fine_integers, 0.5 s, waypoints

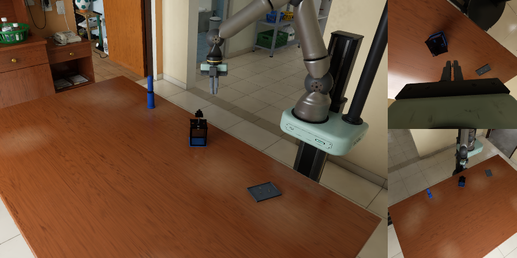R 372 -304 273, 7 13 -99, -58 81 7, 6. Base. Camera 1306 523 848, -60 -60 -53, -73 69 4
37183,-30382,27290,-9174,28870,1634,596,0,0,0

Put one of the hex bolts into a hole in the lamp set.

35898,-34665,17590,-9351,26889,1584,8,-1,-4,0
